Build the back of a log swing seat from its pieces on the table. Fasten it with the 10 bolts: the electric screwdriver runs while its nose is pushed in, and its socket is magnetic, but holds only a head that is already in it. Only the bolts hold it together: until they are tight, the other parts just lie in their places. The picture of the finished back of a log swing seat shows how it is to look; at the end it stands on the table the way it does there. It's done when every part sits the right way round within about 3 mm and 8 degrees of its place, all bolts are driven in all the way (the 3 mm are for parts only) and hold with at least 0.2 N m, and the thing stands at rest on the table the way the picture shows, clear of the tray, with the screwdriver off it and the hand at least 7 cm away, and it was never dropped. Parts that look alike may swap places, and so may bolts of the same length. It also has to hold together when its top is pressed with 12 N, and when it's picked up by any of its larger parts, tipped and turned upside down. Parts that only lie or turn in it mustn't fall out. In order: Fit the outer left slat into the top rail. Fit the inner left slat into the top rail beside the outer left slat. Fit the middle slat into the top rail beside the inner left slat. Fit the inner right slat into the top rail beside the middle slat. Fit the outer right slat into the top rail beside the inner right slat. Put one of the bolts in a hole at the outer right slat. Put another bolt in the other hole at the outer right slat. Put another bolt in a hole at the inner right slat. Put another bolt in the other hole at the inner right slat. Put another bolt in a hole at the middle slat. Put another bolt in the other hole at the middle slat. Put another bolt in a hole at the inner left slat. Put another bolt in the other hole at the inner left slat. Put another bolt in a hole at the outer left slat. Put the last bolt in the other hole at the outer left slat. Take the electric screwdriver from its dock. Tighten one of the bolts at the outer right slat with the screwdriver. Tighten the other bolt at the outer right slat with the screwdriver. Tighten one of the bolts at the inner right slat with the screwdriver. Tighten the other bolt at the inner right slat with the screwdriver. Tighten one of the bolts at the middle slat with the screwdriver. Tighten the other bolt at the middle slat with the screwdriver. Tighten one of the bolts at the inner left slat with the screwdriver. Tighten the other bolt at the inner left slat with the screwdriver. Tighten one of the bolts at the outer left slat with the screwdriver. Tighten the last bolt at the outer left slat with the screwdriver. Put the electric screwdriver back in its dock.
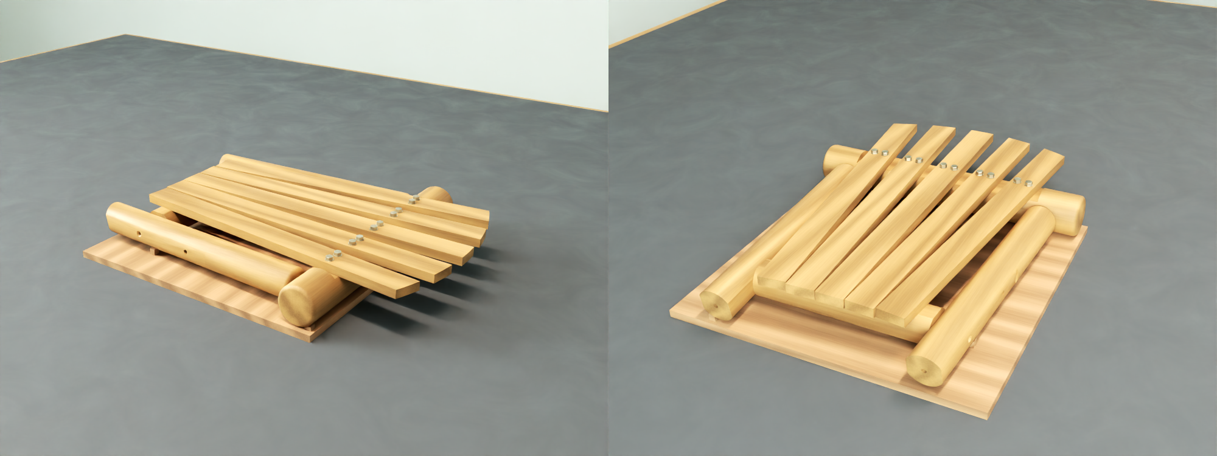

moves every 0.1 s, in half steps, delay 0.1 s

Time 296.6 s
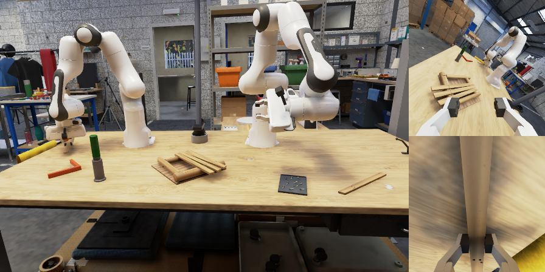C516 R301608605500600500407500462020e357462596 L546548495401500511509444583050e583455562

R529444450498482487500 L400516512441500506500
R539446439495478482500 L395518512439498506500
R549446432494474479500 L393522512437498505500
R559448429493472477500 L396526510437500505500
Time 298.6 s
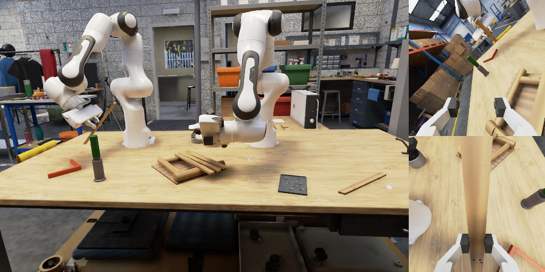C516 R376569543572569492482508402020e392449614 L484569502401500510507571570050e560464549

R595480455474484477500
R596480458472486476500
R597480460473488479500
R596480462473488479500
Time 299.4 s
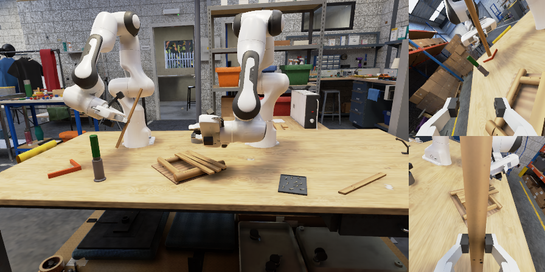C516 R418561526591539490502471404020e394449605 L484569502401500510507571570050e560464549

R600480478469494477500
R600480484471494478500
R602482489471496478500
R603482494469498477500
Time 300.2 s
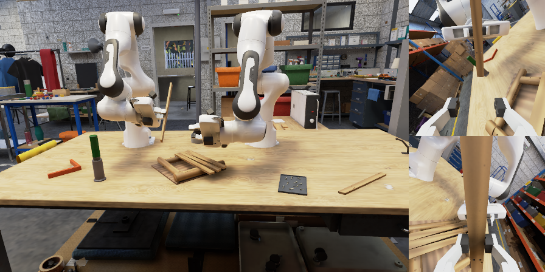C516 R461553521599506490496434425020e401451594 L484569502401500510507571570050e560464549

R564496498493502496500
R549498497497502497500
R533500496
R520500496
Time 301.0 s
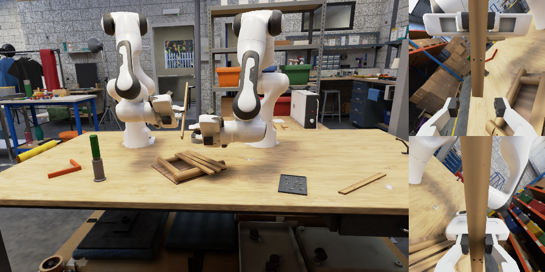C516 R479551521599500489493429430020e406452590 L484569502401500510507571570050e560464549

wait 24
L500500500500500500496
L496500501
L489500501500500500487
L483502501
L479502501498498499484
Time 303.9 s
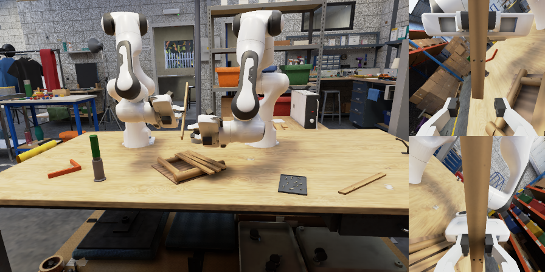C516 R479551521599500489493429430020e406452590 L483569502401500510507571570050e560464549

L473502504
L471500505
L475500505
L485500501
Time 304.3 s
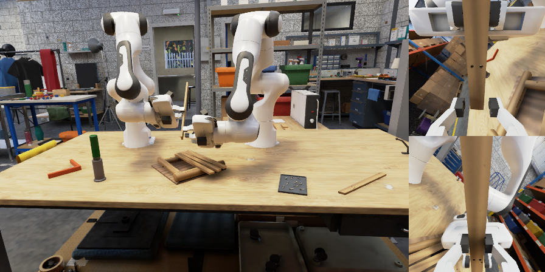C516 R479551521599500489493429430020e406452590 L477569503400500510507571570034e558465549

L492502499
L496500499
hold
L500500500
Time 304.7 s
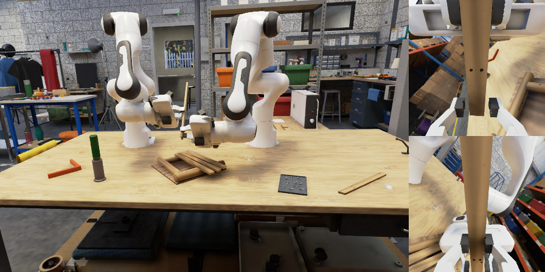C516 R479551521599500489493429430020e406452590 L475569503400500510507571570034e557465549

L500500500500500500466
hold
hold
hold
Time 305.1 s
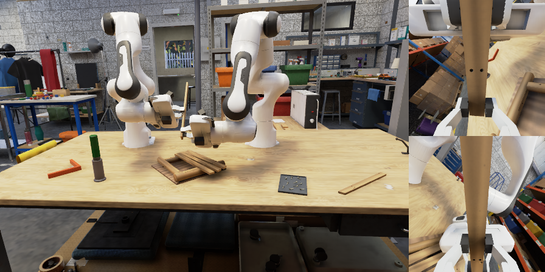C516 R479551521599500489493429430020e406452590 L475569503400500510507571570021e557465549

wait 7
R500500500500500500520
hold
hold
hold
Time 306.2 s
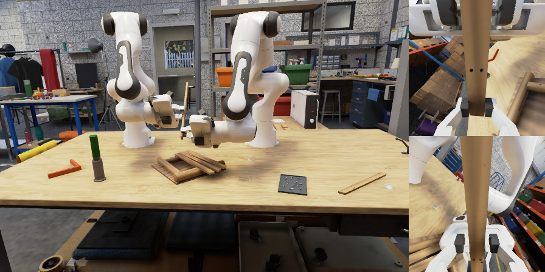C516 R479551521599500489493429430040e406452590 L475569503400500510507571570021e557465549

R498500499
R489500501
R480500502
R469500505
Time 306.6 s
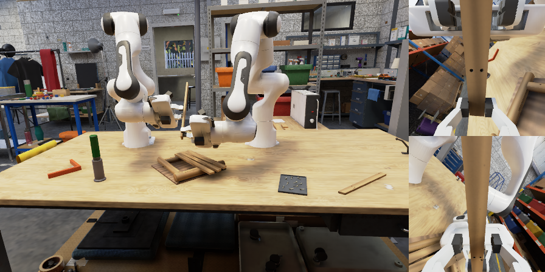C516 R477551521599500489493429430040e406452590 L475569503400500510507571570021e557465549

R461500504
R463500503
R474502502
R487502502
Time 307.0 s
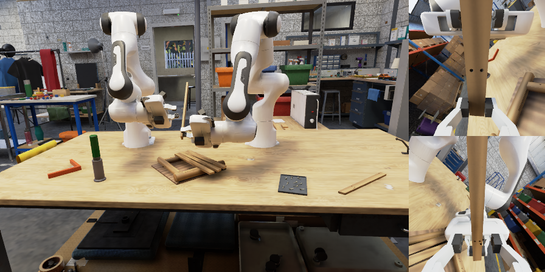C516 R470552522599501489493429430040e404451592 L475569503400500510507571570021e557465549

hold
hold
hold
R500500500
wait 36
R496500499
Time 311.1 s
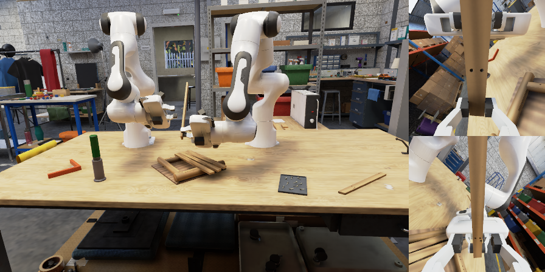C516 R469552522599500489493429430040e403451592 L475569503400500510507571570021e557465549

R488498498 L504500499
R477496501 L508502496499500496500
R464492501 L513504494499500491500
R449490500 L513508492497500484500
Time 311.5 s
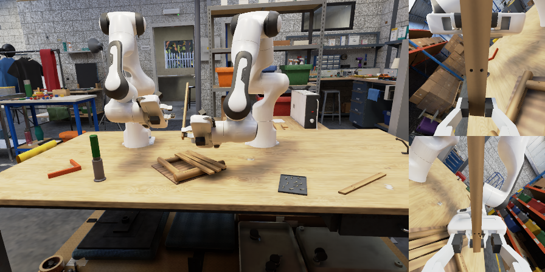C516 R465551522599500489493429430040e402451592 L476570502400502510508571570021e557465550

R435488500 L515514486495500477500
R424486501 L517516480493500468500
R418484499 L519522475494502460500
R415484497500498500510 L516522470491502455500
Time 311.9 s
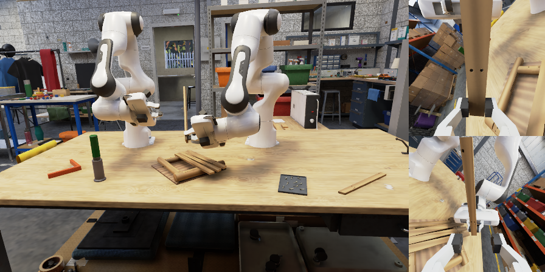C516 R451548522599501489492429430040e399450596 L480573499403521510522571567021e558463553

R412486499 L515526467491500451500
R412488499 L515524467491500451500
R414492499 L517526468491502451500
R423494498 L519526468491502451500
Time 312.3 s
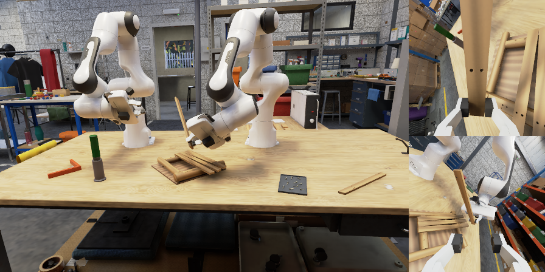C516 R432545522599501489493429430040e394450599 L484578492416554509547563562021e556461557

R435494498 L516528471491502451500
R451496501 L515532473491502451500
R466498502 L515534473491502451500
R481498500 L517536474491502451500
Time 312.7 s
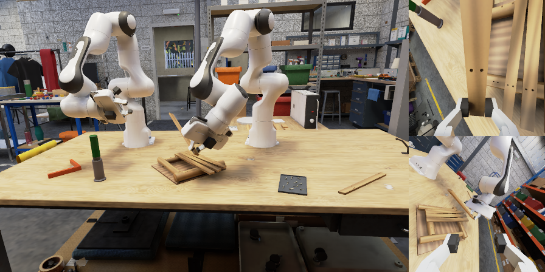C516 R419545522599501489493429430050e391450597 L488585486441581507568545558021e552462557

R492498499 L514536475491504451500
L513536481492504453500
L512536483491504455500
L511534487493504458500e444526509
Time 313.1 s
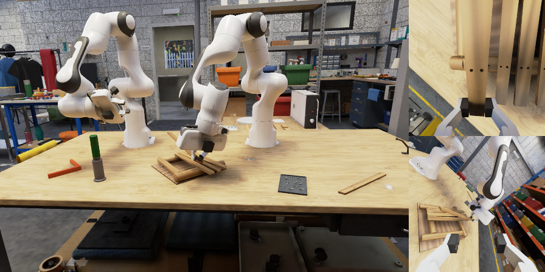C516 R417544522599501490493429430050e390450597 L491592481473596504582521554021e544466556

L508530490495504465500
L506524494497502472500
L506516494496502480500
L503508497497502489500
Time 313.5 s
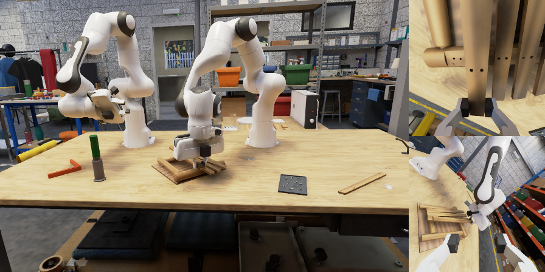C516 R417544522599501490493429430050e390451597 L493598478497600501585502552021e534471558

hold
hold
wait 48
L500502500
L500506500
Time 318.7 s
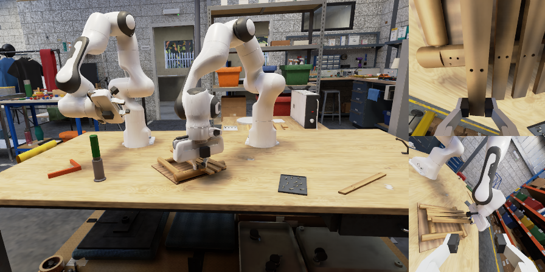C516 R417544522599501490493429430050e390451597 L493598478501600500586500551021e532472558

L500512500
L500518500
L499522502
L499520504
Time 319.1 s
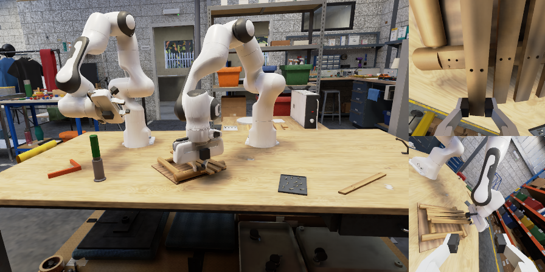C516 R417544522599501490493429430050e390451597 L493601478501600500586500551021e532474557

L498514506
L499510504
L499506502
L500504500
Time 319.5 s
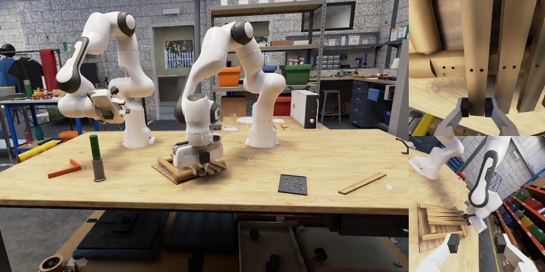C516 R417544522599501490493429430050e390451597 L493604479501600500586500551021e530475557

hold
L500502500
L500502500500500500514
L500502500501500498505
hold
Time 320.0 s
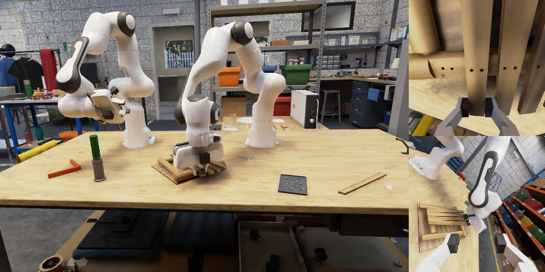C516 R417544522599501490493429430050e390451597 L493605479501600500586499551021e530475556

hold
hold
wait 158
L500498500
L500494500
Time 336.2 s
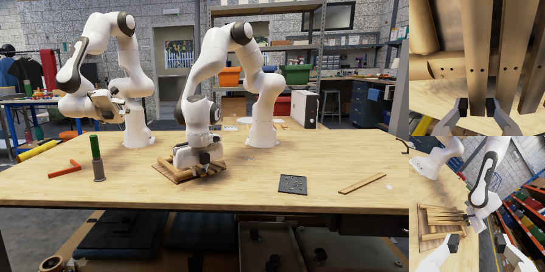C516 R417544522599501490493429430050e390451597 L493605479501600500586499551026e530476556

L500488500
L504480499
L511476499500502500500
L524474497500508500500
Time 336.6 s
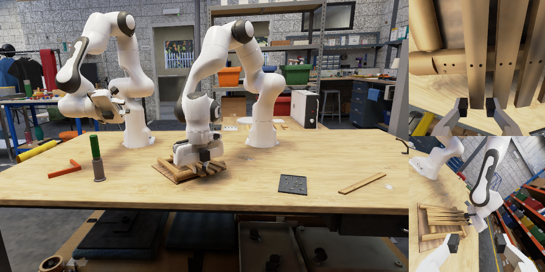C516 R417544522599501490493429430050e390451597 L494602479501600500586499551026e531474557

L537476497500512500500
L556482491500516500500
L573488490500522500500
L588494487500528500500
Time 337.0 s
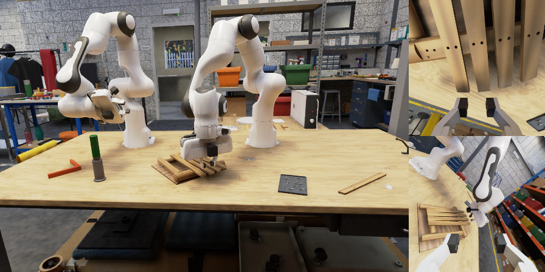C516 R417544522599501490493429430050e390451597 L503597478501600500591499542026e536470558

L597498487500530500500
L603502487502530501500
L603504487502530501500
L602504489501530498500
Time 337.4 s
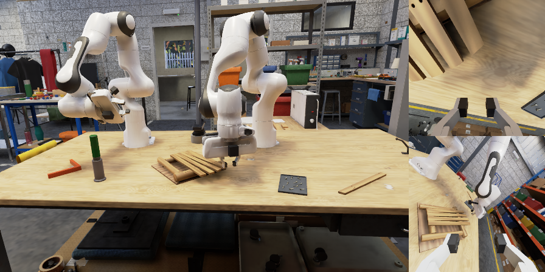C516 R417544522599501490493429430050e390451597 L524597475500600500598500519026e546466555

L600502490500530500500
L600500488500530500500
L602502489500530500500
L602502489500530500500
